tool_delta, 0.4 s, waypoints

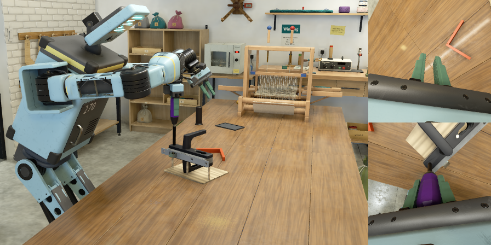R -35 382 1702, 1 100 0, 27 0 -96, 33. L 130 358 1979, 55 82 -14, -81 50 -31, 17. Base. Camera 637, 0 24 97, 100 -1 0

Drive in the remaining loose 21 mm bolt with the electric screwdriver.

R507506443500500500467 L500500500
